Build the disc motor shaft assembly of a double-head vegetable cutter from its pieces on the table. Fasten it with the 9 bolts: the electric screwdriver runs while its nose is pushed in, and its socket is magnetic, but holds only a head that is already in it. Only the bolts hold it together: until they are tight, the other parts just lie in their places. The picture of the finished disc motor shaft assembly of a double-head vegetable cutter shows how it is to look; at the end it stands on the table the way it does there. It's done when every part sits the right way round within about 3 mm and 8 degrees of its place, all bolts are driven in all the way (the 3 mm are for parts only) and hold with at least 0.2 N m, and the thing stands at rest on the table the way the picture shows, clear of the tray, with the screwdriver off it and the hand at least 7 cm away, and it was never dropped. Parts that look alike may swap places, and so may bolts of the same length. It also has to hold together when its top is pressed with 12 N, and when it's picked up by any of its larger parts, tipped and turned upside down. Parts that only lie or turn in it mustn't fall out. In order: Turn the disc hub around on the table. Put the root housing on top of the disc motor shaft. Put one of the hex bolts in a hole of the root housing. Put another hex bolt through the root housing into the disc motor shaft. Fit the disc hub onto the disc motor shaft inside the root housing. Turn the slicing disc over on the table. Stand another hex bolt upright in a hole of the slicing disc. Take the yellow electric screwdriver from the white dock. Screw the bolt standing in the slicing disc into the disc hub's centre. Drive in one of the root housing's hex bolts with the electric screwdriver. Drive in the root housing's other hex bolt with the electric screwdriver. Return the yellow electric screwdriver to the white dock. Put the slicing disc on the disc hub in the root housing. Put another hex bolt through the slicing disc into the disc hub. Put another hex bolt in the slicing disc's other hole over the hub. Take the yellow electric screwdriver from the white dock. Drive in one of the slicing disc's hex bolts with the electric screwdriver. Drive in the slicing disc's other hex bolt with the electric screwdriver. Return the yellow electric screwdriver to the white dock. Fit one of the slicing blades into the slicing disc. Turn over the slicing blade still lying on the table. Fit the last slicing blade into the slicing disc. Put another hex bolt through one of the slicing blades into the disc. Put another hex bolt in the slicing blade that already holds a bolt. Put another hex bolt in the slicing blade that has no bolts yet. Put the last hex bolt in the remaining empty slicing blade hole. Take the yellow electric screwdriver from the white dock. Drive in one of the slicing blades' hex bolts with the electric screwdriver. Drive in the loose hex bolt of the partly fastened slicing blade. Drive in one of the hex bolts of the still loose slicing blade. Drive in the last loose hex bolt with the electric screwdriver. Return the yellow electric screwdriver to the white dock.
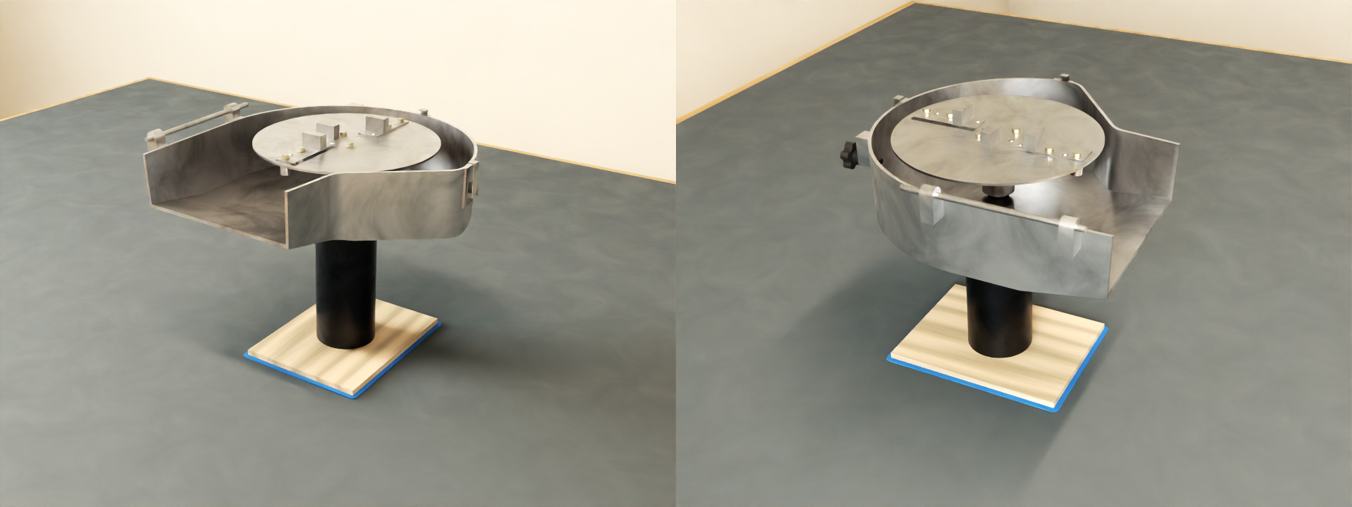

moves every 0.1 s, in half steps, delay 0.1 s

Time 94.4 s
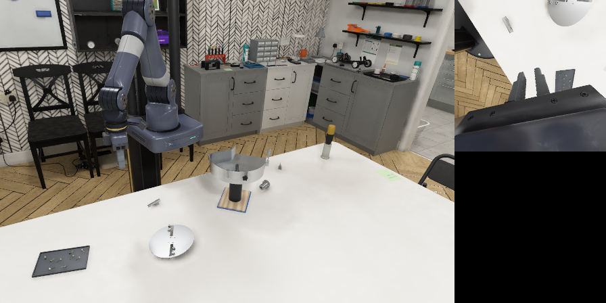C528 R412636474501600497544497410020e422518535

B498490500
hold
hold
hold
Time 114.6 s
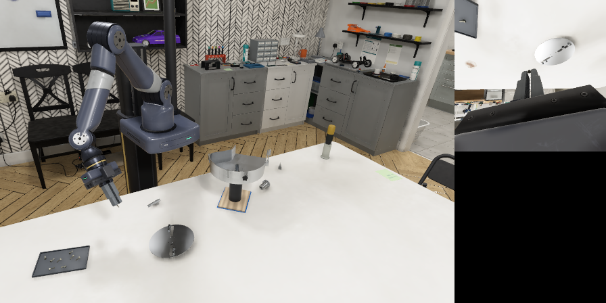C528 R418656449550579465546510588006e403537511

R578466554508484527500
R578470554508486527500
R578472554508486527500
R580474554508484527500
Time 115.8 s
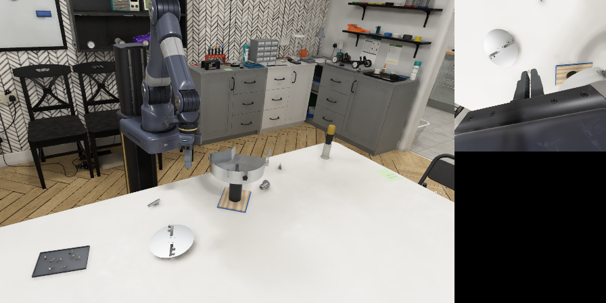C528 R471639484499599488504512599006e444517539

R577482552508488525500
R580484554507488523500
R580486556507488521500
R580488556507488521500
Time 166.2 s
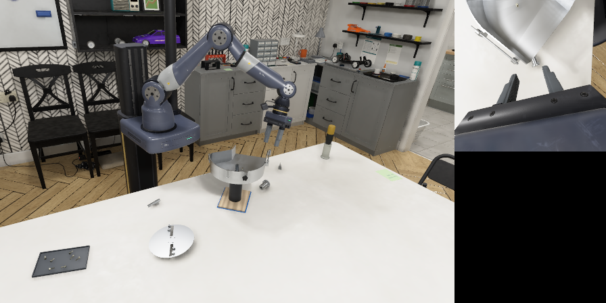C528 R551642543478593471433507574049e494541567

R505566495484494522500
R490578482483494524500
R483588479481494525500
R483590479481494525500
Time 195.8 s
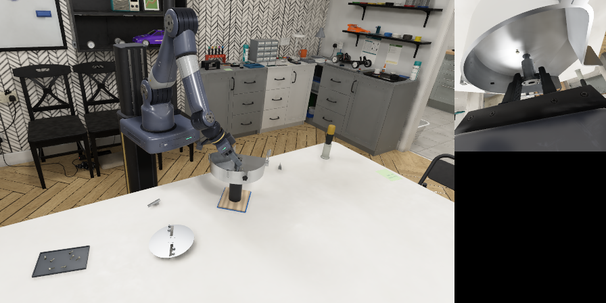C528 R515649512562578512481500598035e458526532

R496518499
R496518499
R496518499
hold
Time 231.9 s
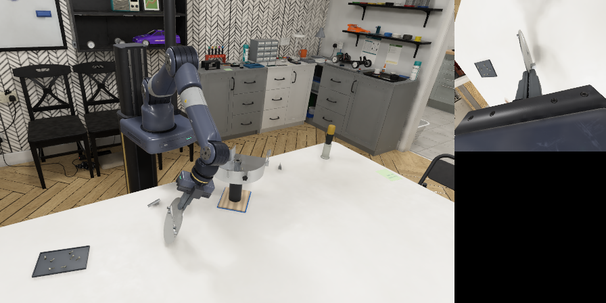C528 R466658450460592502588538529001e460551506

R481480533521486448500
R479486535522486450500
R479492535523486450500
R479500535523486450500
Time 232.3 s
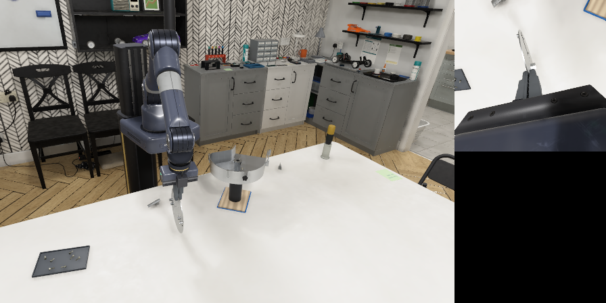C528 R463653457497599516591496541001e445541508

R480510537523486448500
R482520537523486448500
R485530532523486448500
R489540525523486450500
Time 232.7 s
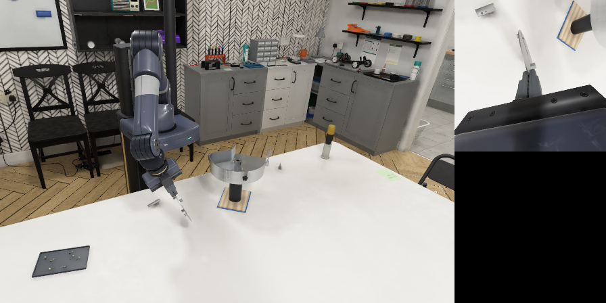C528 R459656464532588534576455546001e433543503

R494550518523486450500
R498550511519488457500
R499544506512492473500
R501530504507496486500
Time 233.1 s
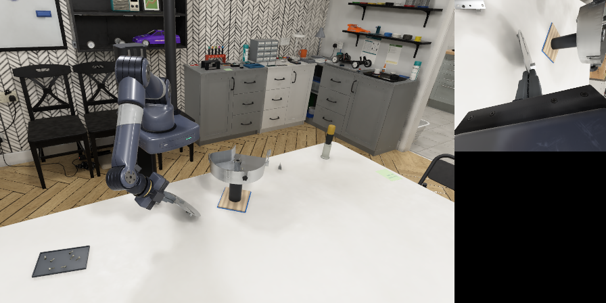C528 R457666468556565552549424542001e424562491

R501514504
hold
hold
hold
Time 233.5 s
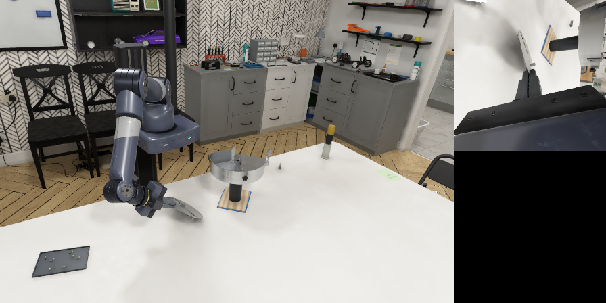C528 R457671468559560555544420541001e423569489

hold
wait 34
R500502502
R500510502
R500514502
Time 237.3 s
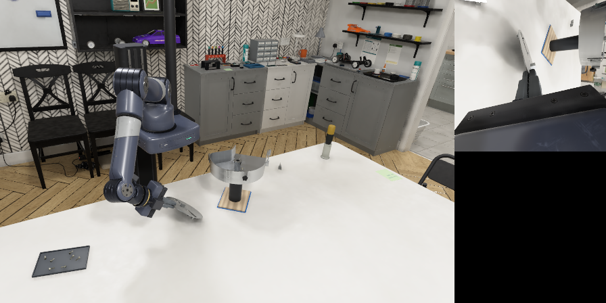C528 R457671468559560554544420541001e423569489

R500510502
R500508502500500498521
hold
R498508500
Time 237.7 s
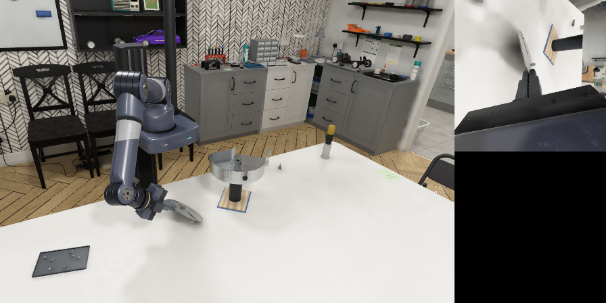C528 R457673468559560555543420541002e423571488

R493514495
R490524492
R490530492
R490532492
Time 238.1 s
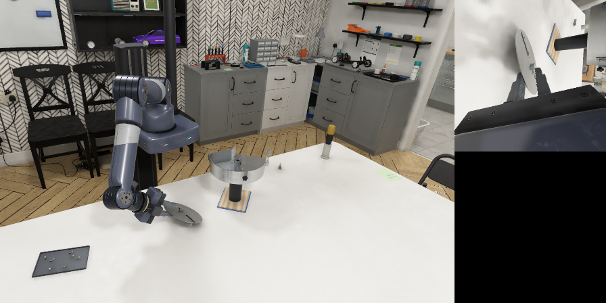C528 R456677467559560554543420541022e423575487

R488532494
R490532494
R493530495
R496526499
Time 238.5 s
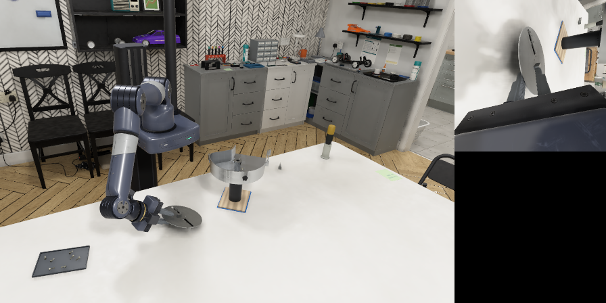C528 R454684465559559555543420541022e421583485

R498520500
R496514499
R493506495
R490500492
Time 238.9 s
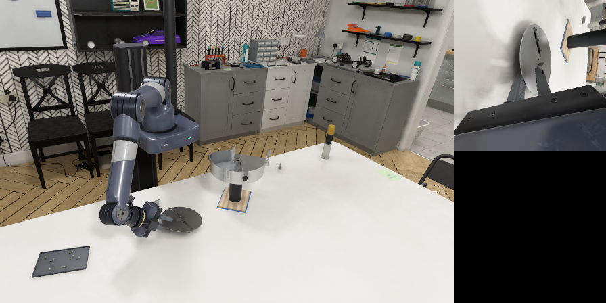C528 R453689464559560555543420541022e421587484

R488500492
R488498492
R490498490
R490496490
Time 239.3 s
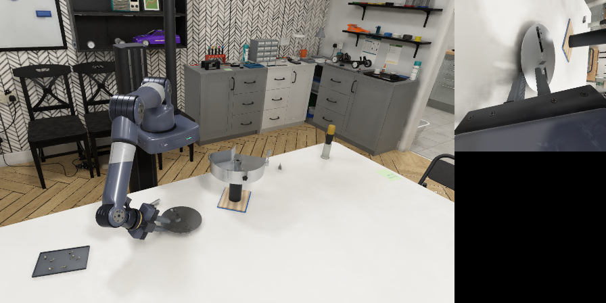C528 R451690462559560555543420541022e419589484

R485494489
R483490489
R485486489
R490484490
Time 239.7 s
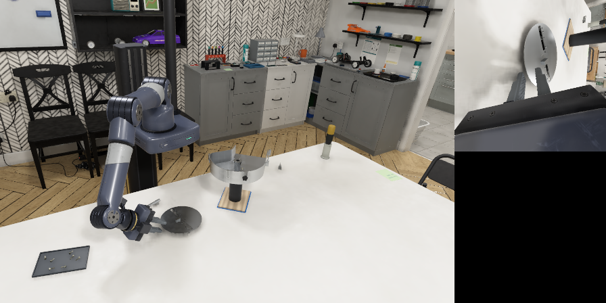C528 R448689460559560554543420541022e417590484

hold
hold
hold
hold
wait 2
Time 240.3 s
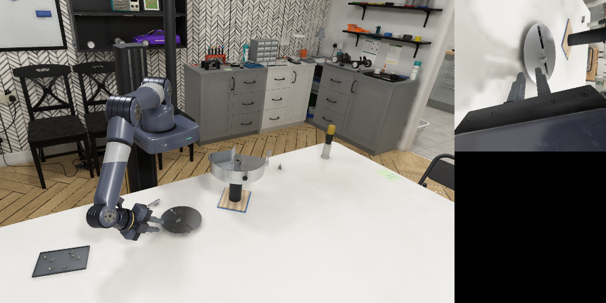C528 R447687458559560554543420541022e417590484

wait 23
R498496502
R498482500498498502500
R494464499497496507490
R480458492496488511500
R463462482494480518500
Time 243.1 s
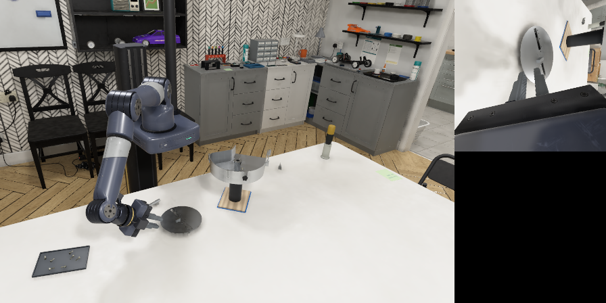C528 R445682458556562555545422543013e417586485

R446470469489472525500
R432478464485466532500
R432488464485464534500
R434494464486462536500
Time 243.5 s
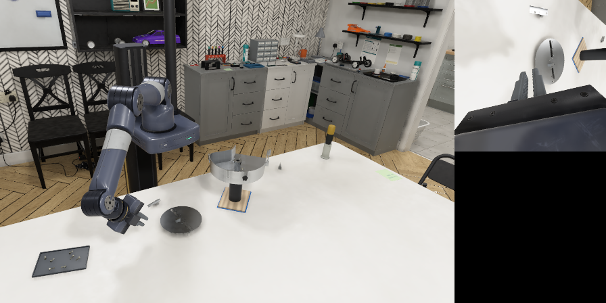C528 R433676451529576558548436560012e419582485

R434500464484460536500
R434500464484460536500
R439502465484462536500
R439504465484462538500
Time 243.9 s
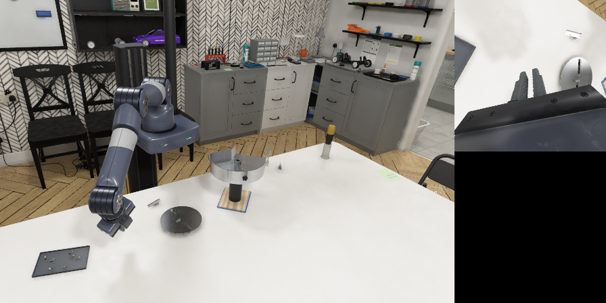C528 R419676442492585552543456579012e423583485

R441502464484460538500
R440502462484460536500
R440502460484460536500
R439502458484462536500
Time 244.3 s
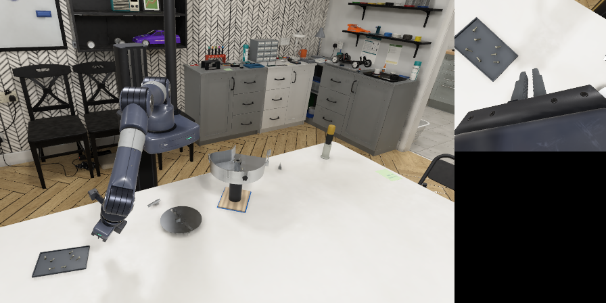C528 R406676434455583534527476593012e428582485

R438504454484462536500
R438508452484460536500
R438514452484460536500
R438520452486462536500
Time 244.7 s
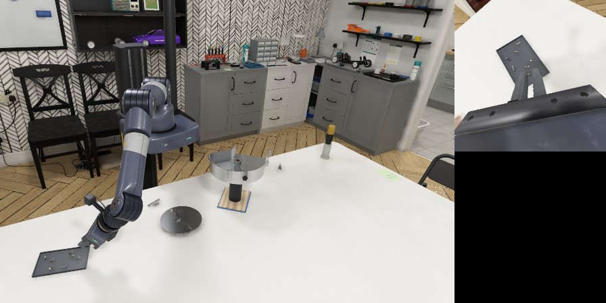C528 R392677423428569508503492600012e430584485

R448530459489468531500
R458538468489472525500
R474542483491480516500
R490540494495490507500
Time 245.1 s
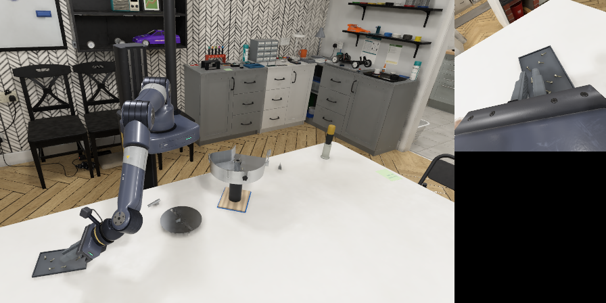C528 R382684415416552486482498598012e428593484

R498526498
R500508502498498502500
hold
R501500504500500500500
